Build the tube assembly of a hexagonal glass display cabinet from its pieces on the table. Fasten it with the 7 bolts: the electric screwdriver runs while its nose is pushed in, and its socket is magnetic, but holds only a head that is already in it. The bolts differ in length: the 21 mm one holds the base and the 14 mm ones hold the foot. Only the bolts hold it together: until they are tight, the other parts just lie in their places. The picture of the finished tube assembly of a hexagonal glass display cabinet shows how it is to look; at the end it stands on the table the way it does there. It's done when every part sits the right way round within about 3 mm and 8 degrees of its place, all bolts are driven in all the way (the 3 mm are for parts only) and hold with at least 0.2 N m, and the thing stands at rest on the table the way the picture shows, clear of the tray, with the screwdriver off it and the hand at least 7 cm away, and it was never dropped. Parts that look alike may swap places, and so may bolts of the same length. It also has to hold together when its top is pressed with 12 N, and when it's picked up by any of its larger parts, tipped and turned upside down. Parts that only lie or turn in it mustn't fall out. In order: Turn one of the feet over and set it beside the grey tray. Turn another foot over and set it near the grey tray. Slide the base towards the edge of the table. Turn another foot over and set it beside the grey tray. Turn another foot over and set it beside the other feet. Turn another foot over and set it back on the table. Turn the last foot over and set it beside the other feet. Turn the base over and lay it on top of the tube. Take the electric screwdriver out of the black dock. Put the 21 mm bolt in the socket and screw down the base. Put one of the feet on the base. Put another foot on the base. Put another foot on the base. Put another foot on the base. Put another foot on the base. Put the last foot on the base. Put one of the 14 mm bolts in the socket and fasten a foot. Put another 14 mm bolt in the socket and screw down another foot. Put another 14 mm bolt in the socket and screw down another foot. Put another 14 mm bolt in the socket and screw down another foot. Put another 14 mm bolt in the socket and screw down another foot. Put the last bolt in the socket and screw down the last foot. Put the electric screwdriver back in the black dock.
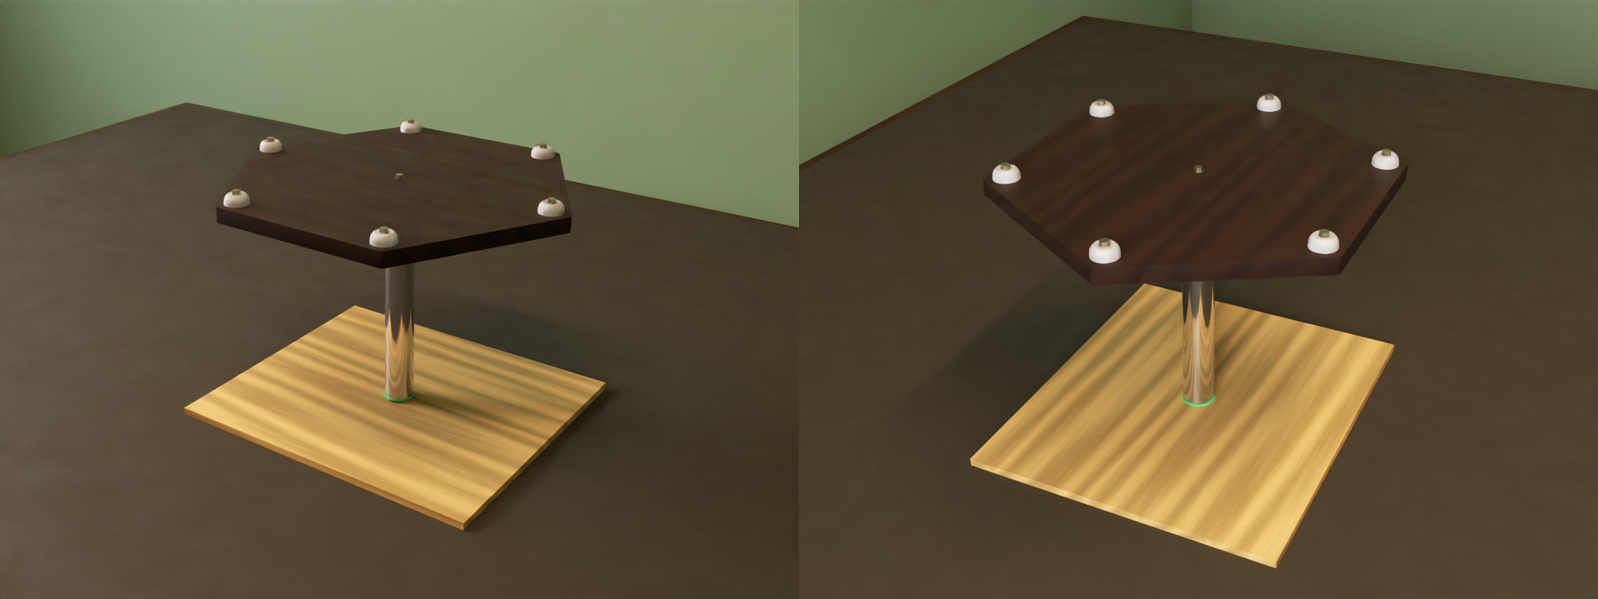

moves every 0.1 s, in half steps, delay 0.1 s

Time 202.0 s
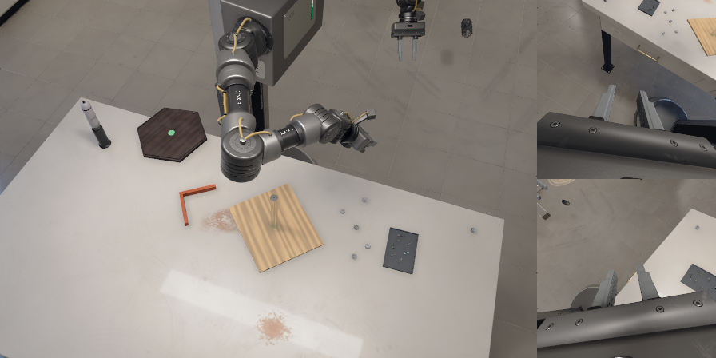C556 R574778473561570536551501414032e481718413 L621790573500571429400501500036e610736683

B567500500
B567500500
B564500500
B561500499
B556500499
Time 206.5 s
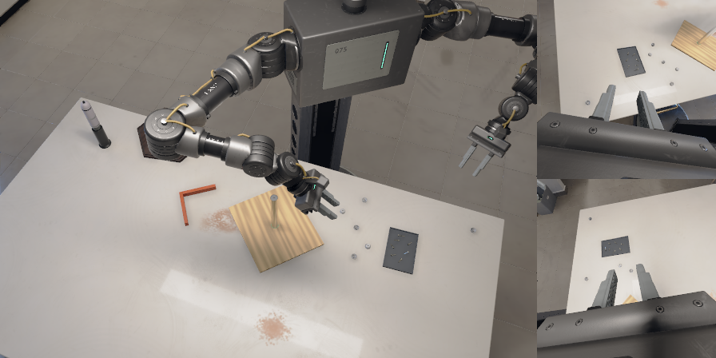C556 R539778411569571484476501403032e431718432 L643790451451571449428500569036e711734538

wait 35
R500502500 L500502500
R500512500 L500512500
R500530500e500530500 L500530500e500530500
R500546500e500548500 L500546500e500550500
R500556500e500560500 L500556500e502562499
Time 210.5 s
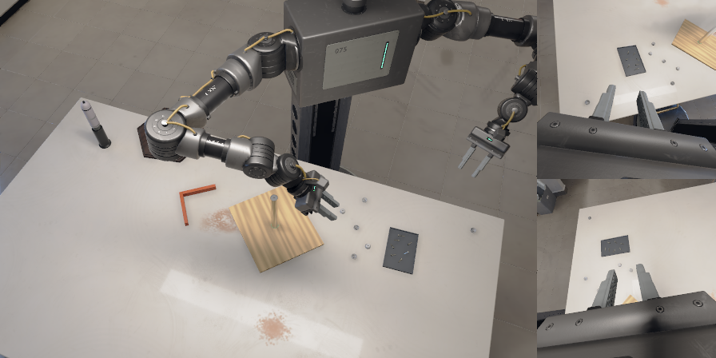C556 R539781411569571484476501403032e431720432 L643793451451571449428500569036e711736538

R500556500e500558500 L500554500e502558499
R500550500 L498550501e502554499
R500538500 L498540501
R500520500 L500522500e503524497
hold
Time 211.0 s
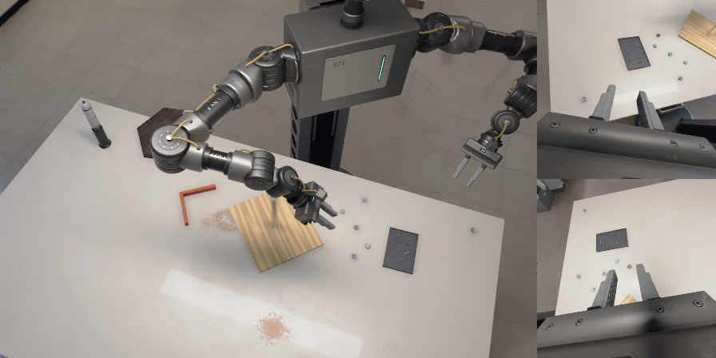C556 R539794411569571484476501403032e431733432 L643806451451571449428500570036e711750538

hold
R500498500
hold
hold
hold
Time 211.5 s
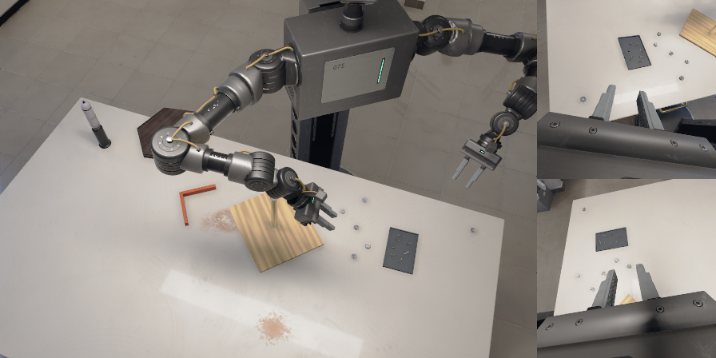C556 R539795411569571484476501403032e431735432 L643807451451571449428500569036e711751538

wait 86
L493500495
L487498487500502500500
L469498471500504500500
L452498454500506500500
L437500441500508500500
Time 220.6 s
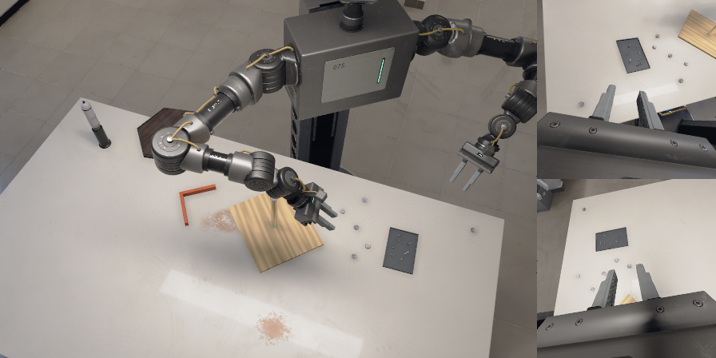C556 R539795411569571484476501403032e431735432 L639807447450571450429500571036e710753534

L429502434502510499500
L422508435502510499500
L413512437499510498500
L407520442499512498500
L402528445500512500500
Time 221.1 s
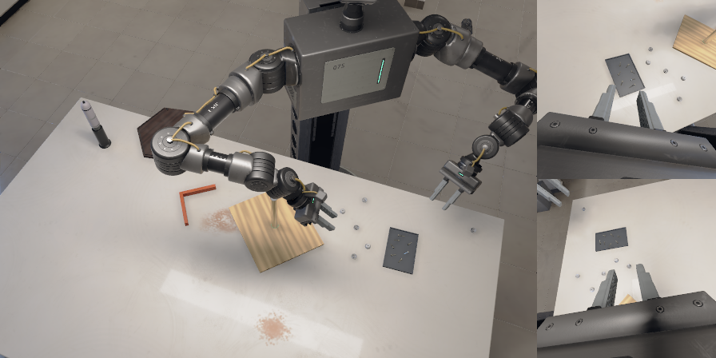C556 R539795411569571484476501403032e431735432 L619809431446571455436501577036e702763508

L401536457500512500500
L400540468500514500500e437534422
L400544481500514500500
L403548491500512500500
L404556505500512500500
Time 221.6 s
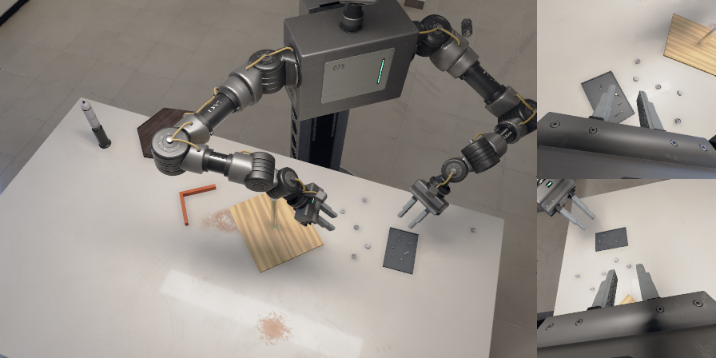C556 R539795411569571484476501403032e431735432 L594818422441571462445500584036e687772487

L407560516500514500500
L415562525498512501500
L422564534498512501500
L430562541498510501500
L436556542498510501500
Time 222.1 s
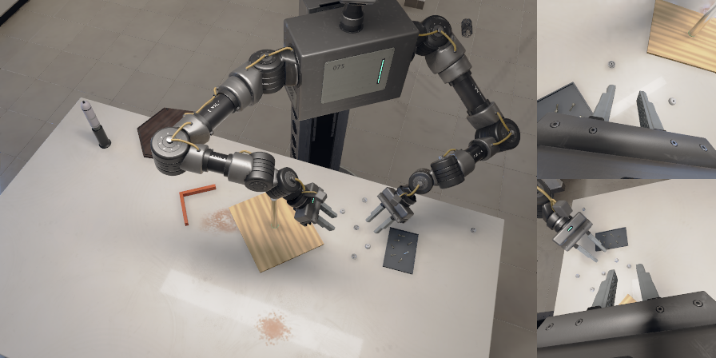C556 R539795411569571484476501403032e431735432 L573834428437571468455500589036e672785481

L452546536
L467532526500504500500
L481516515
L493506508500502500500
hold
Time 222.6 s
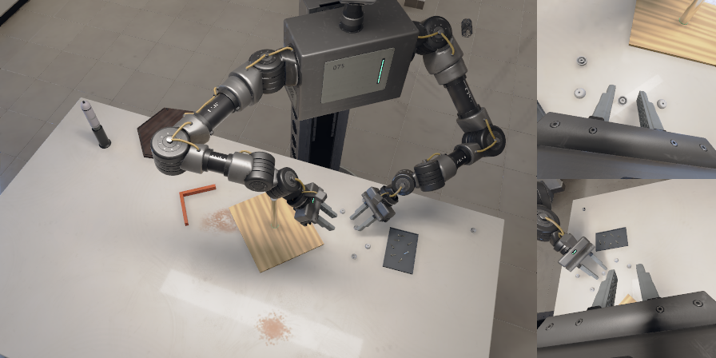C556 R539795411569571484476501403032e431735432 L563843435436571471459500591036e665794482

hold
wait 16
L500500500500500500496
L500506497
L502510496
L502512496500500500496
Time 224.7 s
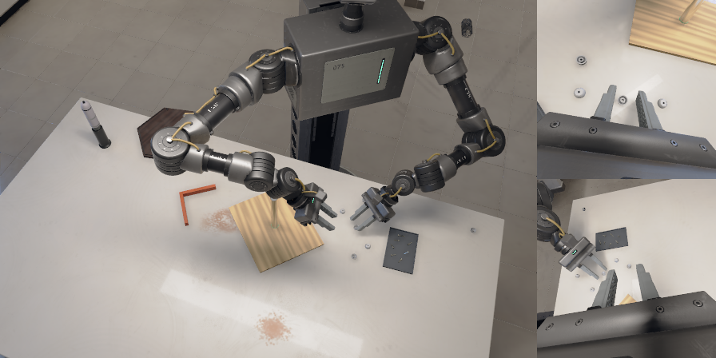C556 R539795411569571484476501403032e431735432 L563843435436571471459500591032e665794483

L502510499500500500496
L500510500
L500510500
L500512500
L501512502
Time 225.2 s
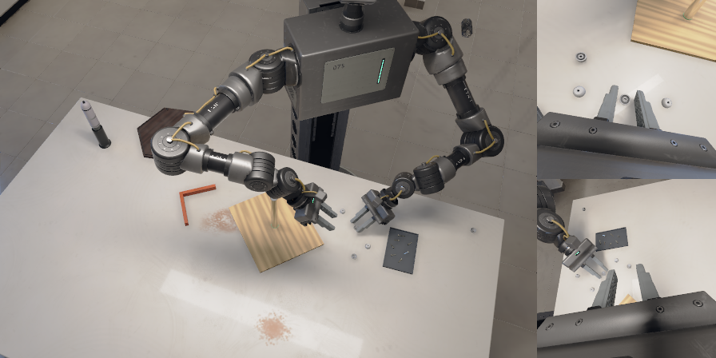C556 R539795411569571484476501403032e431735432 L563846434436571471459500591028e664795483

L501510502
L502510499
L502510499
L500508500
L500500500
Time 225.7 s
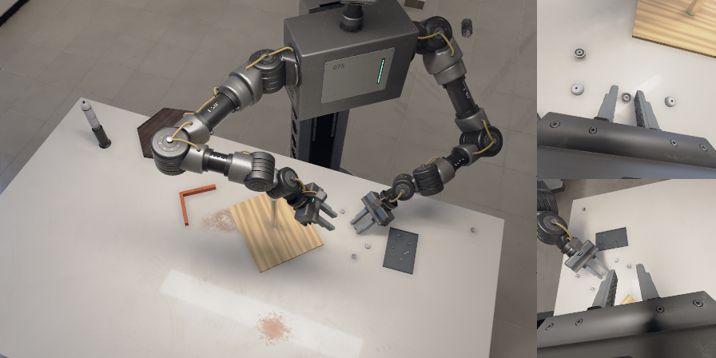C556 R539795411569571484476501403032e431735432 L564848434435571471459500591028e664796484

hold
hold
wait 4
L500498500
L498498501500500500496
hold
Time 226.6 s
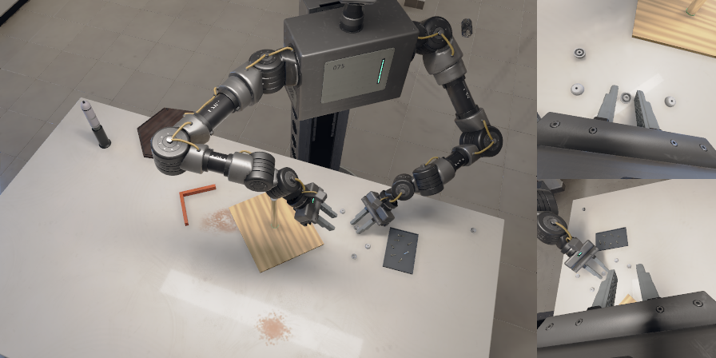C556 R539795411569571484476501403032e431735432 L564848434436571471459500591028e664796484

L500498500
L500498500500500500505
L500498500500500500505
L500500500500500500505
L500500500500500500505
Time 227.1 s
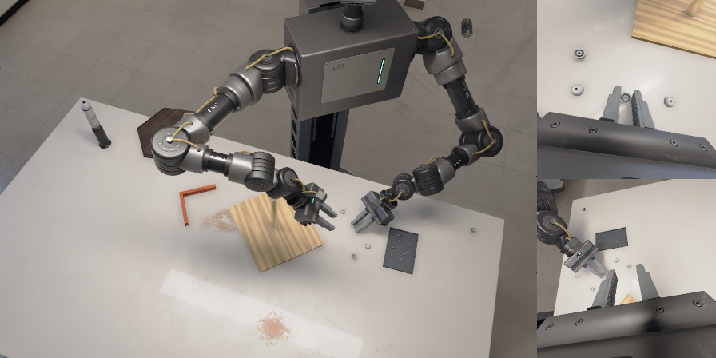C556 R539795411569571484476501403032e431735432 L563848434436571471459500591019e664796484

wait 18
R503500500 L500498500
R511502501503500497500 L500490500
R525506503507498492500 L501480502
R548510505510498487500 L504468499501498502500
R566516506516496482500 L506460498504492505500
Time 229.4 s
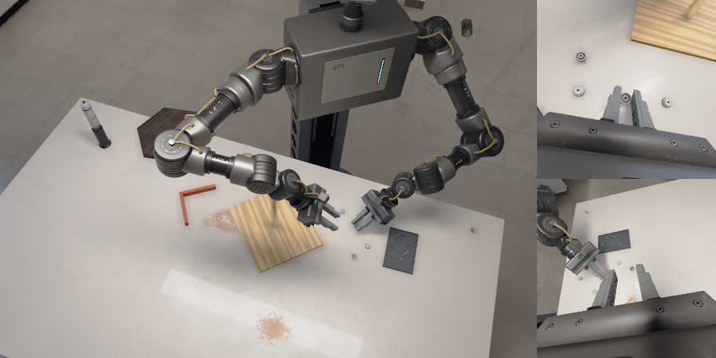C556 R543796411571569486477504403032e432736431 L564845434436571471459500591018e664795483

R585518506520496476500 L509454495508484514500
R594520509523494474500 L513454494513474523500
R596522510521494475500e562550468 L518462493520464531500
R589522508518494481500 L522470492523456538500
R576520505513496484500 L524472491527454543500
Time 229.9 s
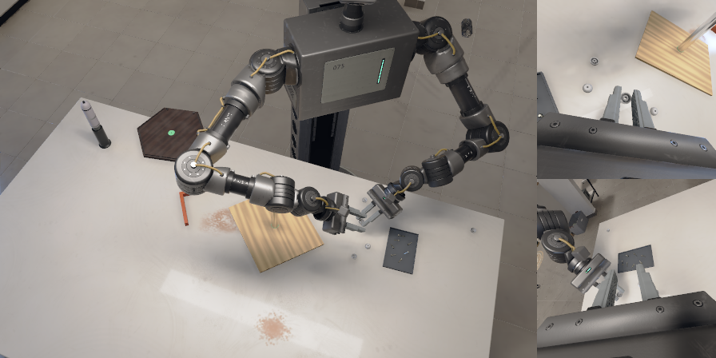C556 R564801413583555501484525405032e444747423 L567835433431563464442482580018e669794487

R562520504510498490500 L525472490526456545500
R547518501 L525472490526460545500
R534516501 L527474491526462545500
R524512501 L527474491529464549500
R514508501 L529474492530466550500
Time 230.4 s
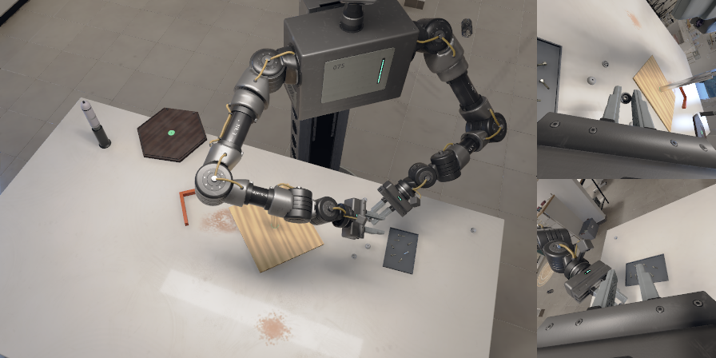C556 R577805413586550505487531406032e456754419 L573828431425545451434441547018e674801502

L528472490530468553500
R502500499 L527472491531470555500
L525472493532474556500
L528474493531476555500
L528474493530478556500
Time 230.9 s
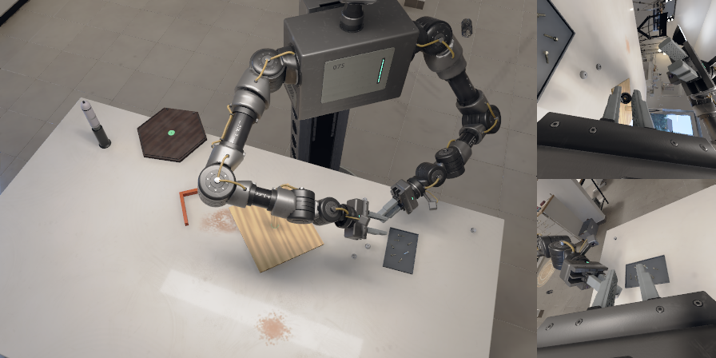C556 R579806413586550505487531406032e458755418 L580821428423525441463408510018e676805515

L528474493528482554500
L528474493528484557500
L528472493529488559500
L526472494531490560500
L526470494529492559500
